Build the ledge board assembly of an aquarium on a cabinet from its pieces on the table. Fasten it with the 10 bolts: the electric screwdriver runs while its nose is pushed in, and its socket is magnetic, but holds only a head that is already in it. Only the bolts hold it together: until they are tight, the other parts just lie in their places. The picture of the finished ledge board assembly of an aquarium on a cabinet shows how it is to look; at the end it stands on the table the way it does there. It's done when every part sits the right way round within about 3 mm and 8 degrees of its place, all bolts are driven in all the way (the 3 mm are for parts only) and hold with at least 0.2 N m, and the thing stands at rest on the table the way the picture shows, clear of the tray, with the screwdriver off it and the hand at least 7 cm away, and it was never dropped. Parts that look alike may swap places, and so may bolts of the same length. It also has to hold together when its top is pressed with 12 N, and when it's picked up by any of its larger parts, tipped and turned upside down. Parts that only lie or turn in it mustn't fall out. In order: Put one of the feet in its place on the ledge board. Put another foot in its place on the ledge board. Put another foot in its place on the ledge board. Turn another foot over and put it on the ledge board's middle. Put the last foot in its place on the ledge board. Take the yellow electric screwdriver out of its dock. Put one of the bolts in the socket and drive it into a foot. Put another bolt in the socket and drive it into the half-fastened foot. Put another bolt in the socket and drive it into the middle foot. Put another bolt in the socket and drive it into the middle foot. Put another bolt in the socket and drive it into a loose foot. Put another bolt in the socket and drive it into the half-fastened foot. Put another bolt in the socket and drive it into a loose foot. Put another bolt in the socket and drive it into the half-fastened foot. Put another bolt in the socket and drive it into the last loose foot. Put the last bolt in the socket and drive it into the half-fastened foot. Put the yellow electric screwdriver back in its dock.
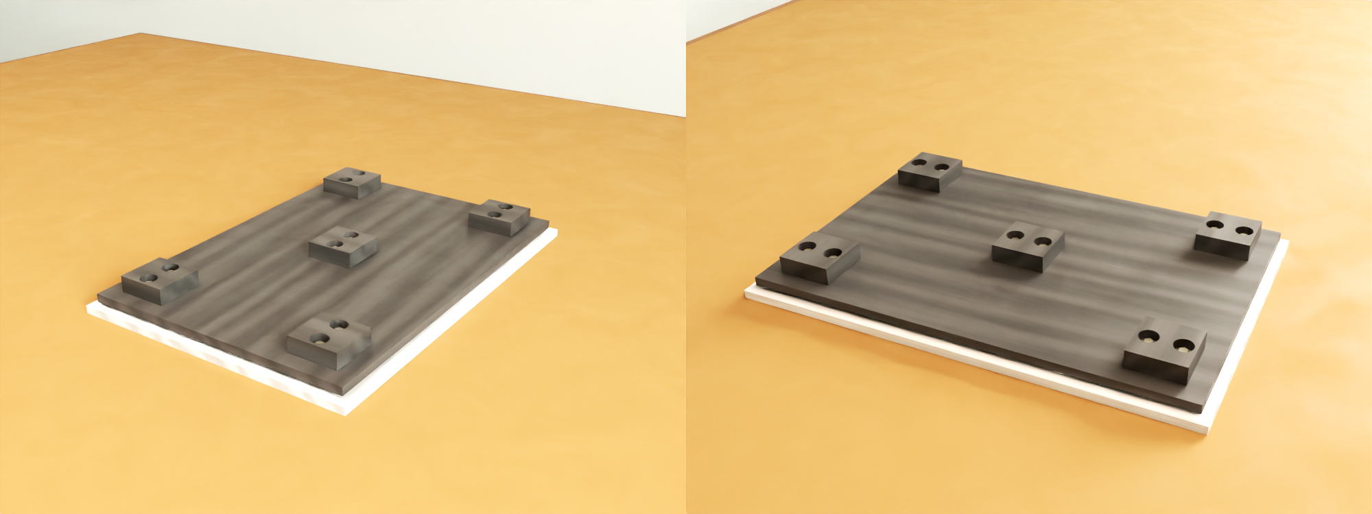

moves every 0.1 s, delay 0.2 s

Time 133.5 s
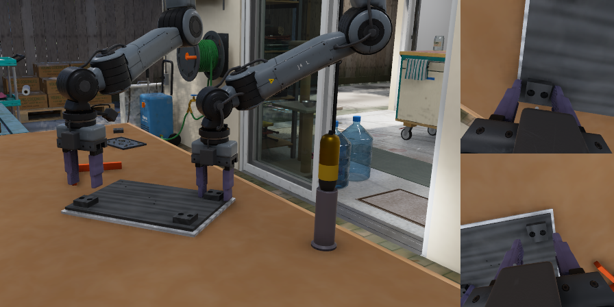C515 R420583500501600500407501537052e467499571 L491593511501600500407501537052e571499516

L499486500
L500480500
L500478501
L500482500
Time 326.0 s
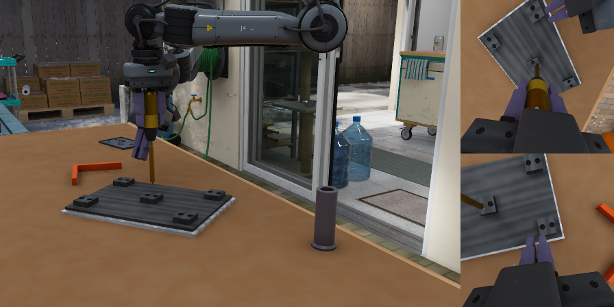C515 R438579542476592470411491545007e481496639 L455551510500600500589500546035e545498502

R461503539516513494500
R463502538513513493500
R468501538511513492500
R473501542510513491500
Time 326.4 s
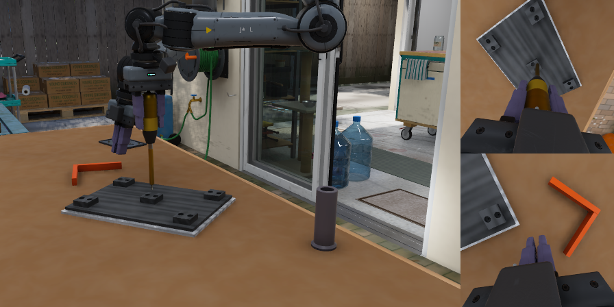C515 R422580560481598497421486559007e479497635 L454552510500600500589500546035e545498502

R481500547508513489500
R488500551506512487500
R490500552505512486500 L500499501500501500500
R490499551505512487500 L500499500
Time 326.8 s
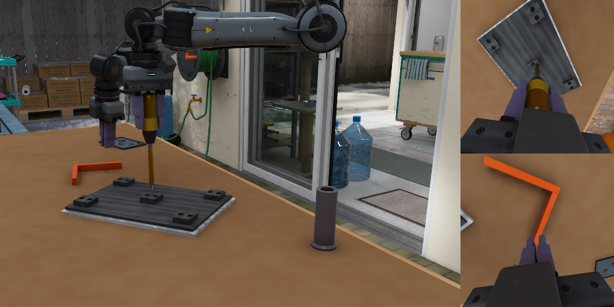C515 R413580581499599511432492572007e482499628 L455552510500600500589500546035e545498503

R491499550504511488500
R492501550503509490500 L500499500
R491501549502506492500
R489500550502504495500
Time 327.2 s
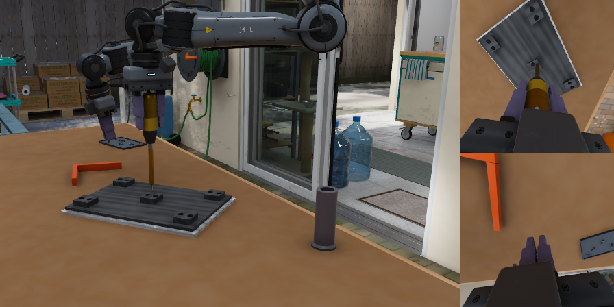C515 R410580604520597514444500583007e481499623 L455552510500600500589500545035e545498503

R487500551501502498500
R487501552501501499500
R487501551
R486504548
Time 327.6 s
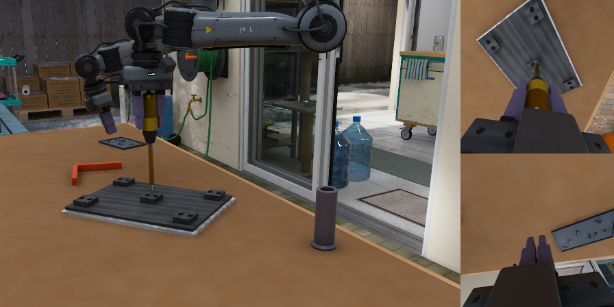C515 R405580627526595515447501585007e476499626 L455552510500600500589500545035e545498503

R489515540
R493523529
R497523514
R500517504
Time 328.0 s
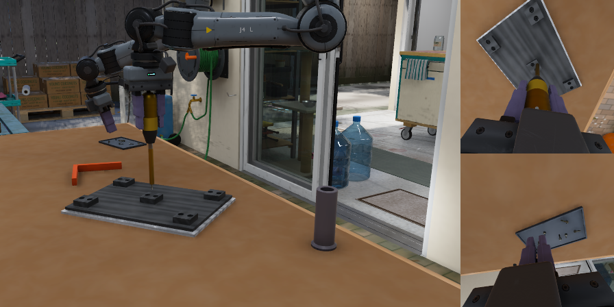C515 R401586644526595515447501585007e469497632 L455552510500600500589500545035e545498503

R500509500
hold
hold
hold
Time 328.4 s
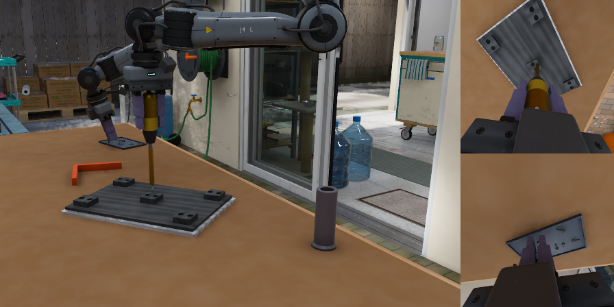C515 R401591646526595515447501585007e466496633 L455552510500600500589500545035e545498502

hold
hold
hold
hold
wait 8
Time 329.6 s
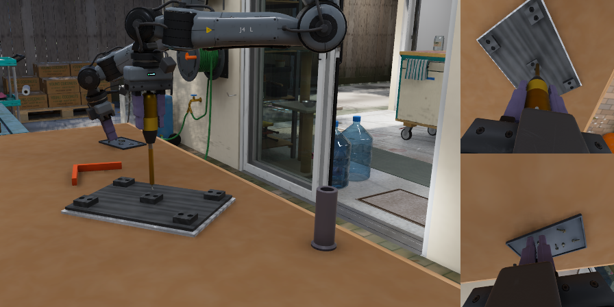C515 R401591645526595515447501585007e467496633 L455552510500600500589500545035e545498503

hold
hold
hold
hold
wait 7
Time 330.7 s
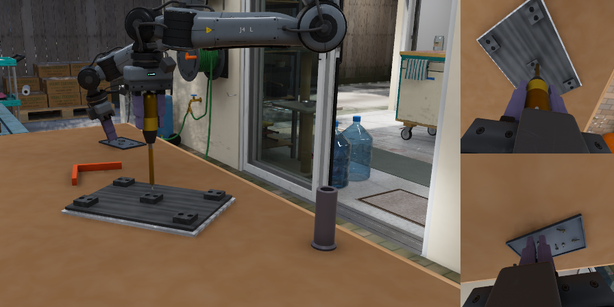C515 R401591645526595515447501585007e467496633 L455552510500600500589500545035e545498502

hold
hold
hold
hold
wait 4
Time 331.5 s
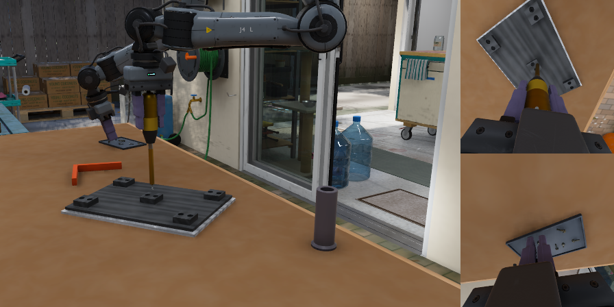C515 R401591645526595515447501585007e467496633 L455552510500600500589500545035e545498502

hold
hold
hold
hold
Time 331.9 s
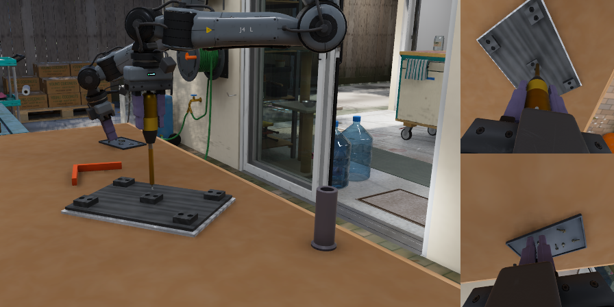C515 R401591645526595515447501585007e467496633 L455552510500600500589500545035e545498502

hold
hold
hold
hold
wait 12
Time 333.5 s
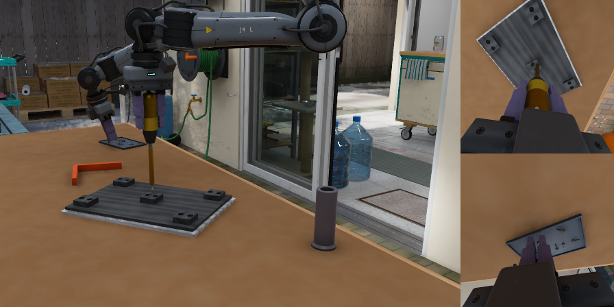C515 R401591645526595515447501585007e467496633 L455552510500600500589500545035e545498502

hold
hold
hold
hold
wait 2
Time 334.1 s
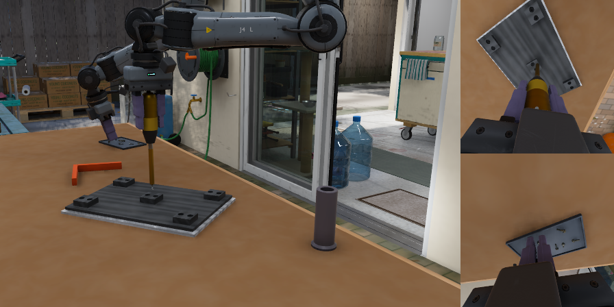C515 R401591645526595515447501585007e467496633 L455552510500600500589500545035e545498502

hold
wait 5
R501500500 L501499499
R506500503501500499500 L503500494
R511501507502499497500 L505502490
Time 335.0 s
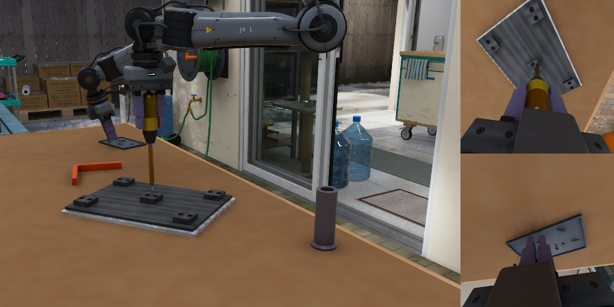C515 R401591646526595515447501585007e467496633 L455552509500600500589500545035e545498503

R515502510502499496500 L506503488
R515503511502499496500 L506504489
R512504509502499497500 L504505494
R508504506502500498500 L501505498
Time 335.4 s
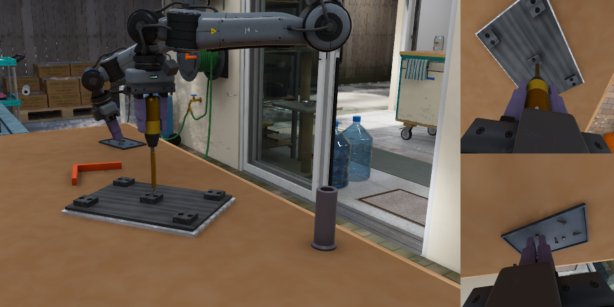C515 R407592649531593518446501584007e469496634 L457553505500600501589500545035e547497504

R504505502 L500503500
R501505500 L500501500
R500504499 L500500500
R500503500 L499499500
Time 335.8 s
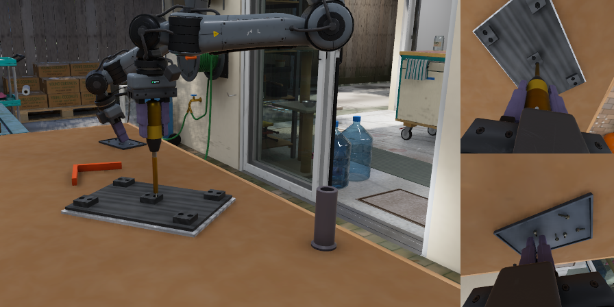C515 R409594651532593520446501584007e469496635 L458555504500600500589500545035e548497503

hold
R500501500 L500500499
R500502499
L501500499
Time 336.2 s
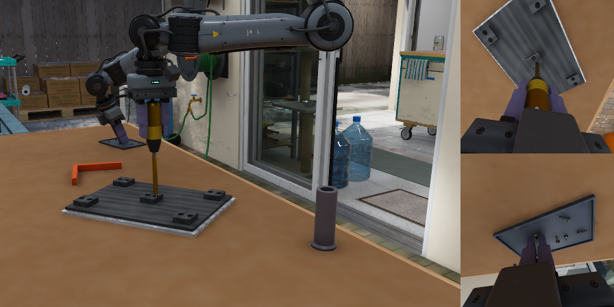C515 R409595651532593520446501584007e468496635 L457555504500600500589500545035e548497503

R500502500 L502499500
L502499502
L500500502
L498500501
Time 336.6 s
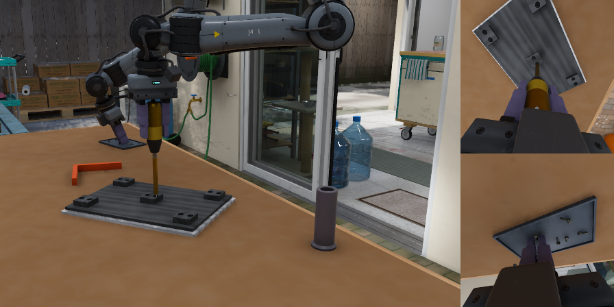C515 R409596651532593520446501584007e468496635 L458555505500600500589500545035e548497503

L498499499
L499499498
L501500498
L502500498
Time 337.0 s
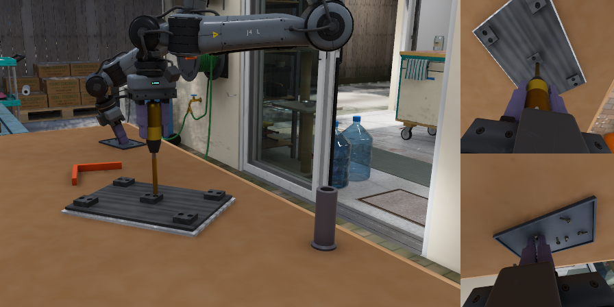C515 R409596651532593520446501584007e468496635 L457556504500600501589500545035e547497503

L501500500
L500500501
hold
hold
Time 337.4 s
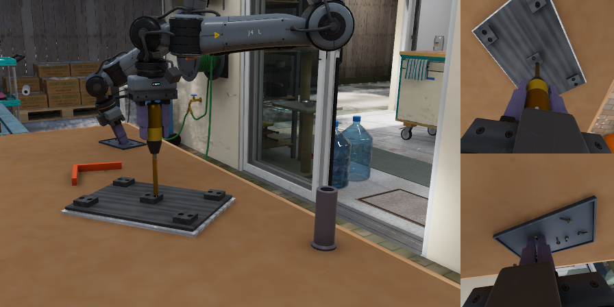C515 R409596651532593520446501584007e468496635 L458556504500600500589500545035e548497503

R501502500500500500493
hold
hold
hold
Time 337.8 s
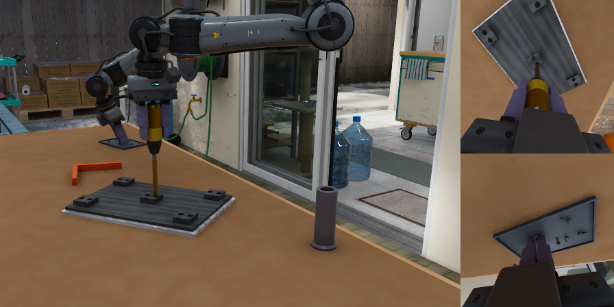C515 R409596651532593520446501584002e468496635 L457556504500600500589500545035e548497503

hold
hold
hold
hold
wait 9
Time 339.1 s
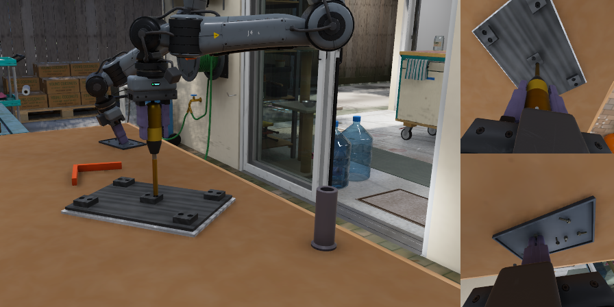C515 R409596651532593520446501584002e468496635 L457556504500600500589500545035e548497503

hold
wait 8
R502496499
R502488499 L500501499
R503476495 L500502500
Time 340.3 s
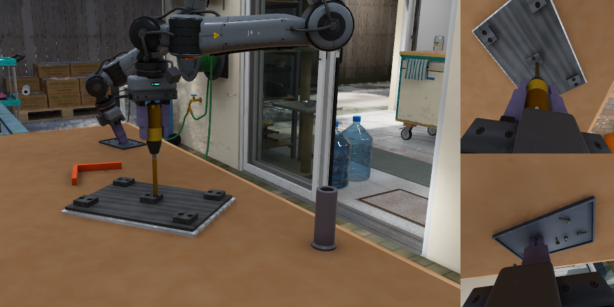C515 R409595651532593520446501584002e469496635 L457556504500600500589500545035e548497503

R507467488 L501502500
R515469478 L501502499
R523478468 L502503499
R528489461 L502504500
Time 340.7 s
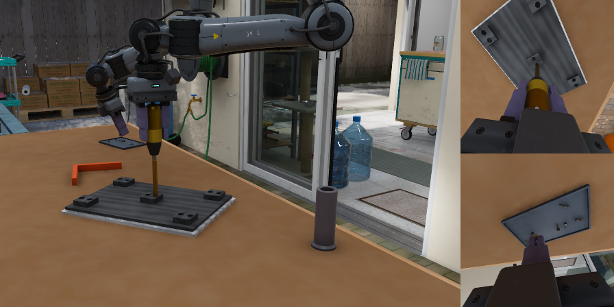C515 R411584647532593520446500584002e479498633 L457557504500600500589500545035e548497503

R529497458 L502505500
R528501457 L502505500
R526501457 L502505500
R527500457
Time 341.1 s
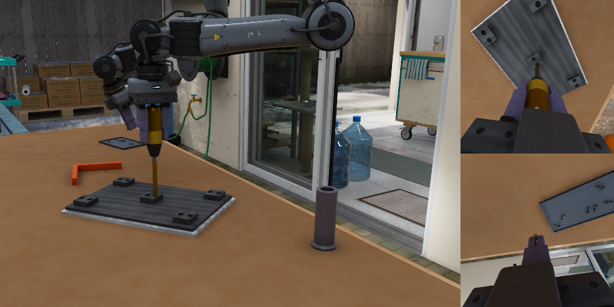C515 R423579630532593520446500584002e491498629 L457558504499600501589500545035e548497502

R528500458499500500500 L502504500
R528501459498499501500 L502504500
R526500459496498502500
R525501457493496503500 L502504500
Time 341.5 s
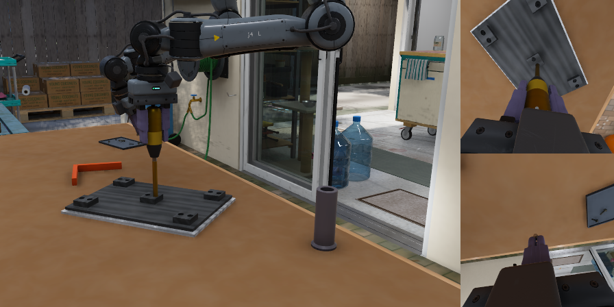C515 R435580611531593520446501584002e499497628 L457558504499600501589500545035e548497502

R526502455491495504500
R526502455489495505500 L502504500
R525501453486493507500
R525501452484492508500 L502504500
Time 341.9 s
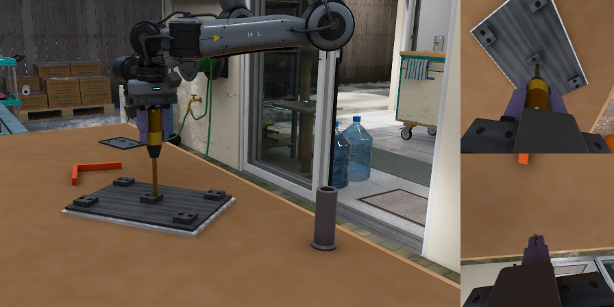C515 R447580588524597509439507579002e507495627 L457558504499600500589500545035e548497502

R523500453483491509500
R518499452483491510500
R511498449483491511500 L501505500
R503499447482490512500
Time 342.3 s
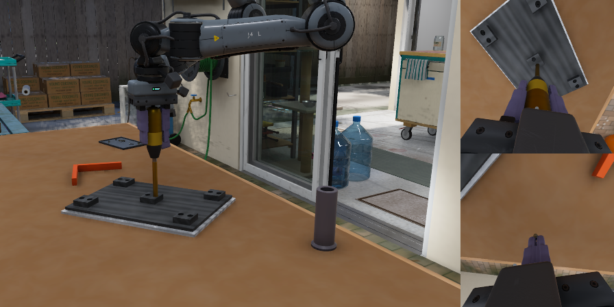C515 R456580569512599490429515569002e513492630 L457558504499600501589500545035e548497502

R497499446483490513500 L502504500
R492499446484491513500
R486499446484491514500 L502505500
R483498445485491514500
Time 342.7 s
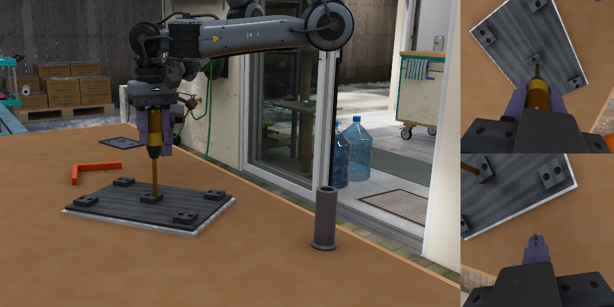C515 R457580545497594466417517554002e509494630 L457559504500600500589500545035e548497502

R481497447486492514500
R483504455486492514500
R486515465486492514500 L502505500
R491522480489495511500
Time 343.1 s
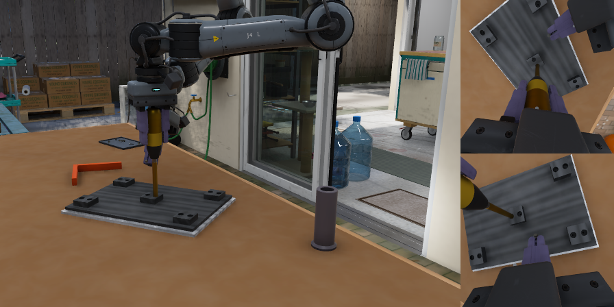C515 R448580519483580443408507538002e499497622 L457559504500600501589500545035e548497502

R496523495495498505500 L502505500
R499519502499499502500
R499513501
R500507500 L502505500
